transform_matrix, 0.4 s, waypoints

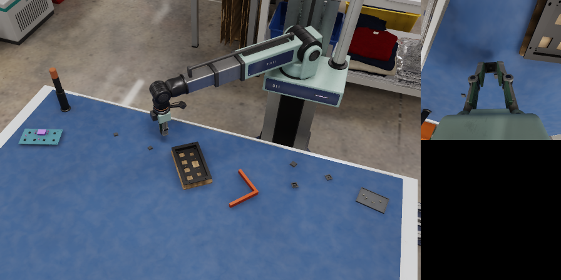R 496 -478 74, -4 -3 -100, 71 71 -5, 24. Base. Camera 1597 92 1390, -63 -20 -75, -32 95 1
matrix: -0.706 0.707 -0.044 0.496 0.708 0.705 -0.032 -0.478 0.009 -0.054 -0.999 0.074; gripper: 0.024
base: 0.000 0.000 0.000

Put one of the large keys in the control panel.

matrix: -0.606 0.791 -0.087 0.545 0.796 0.603 -0.059 -0.389 0.006 -0.105 -0.995 0.064; gripper: 0.016
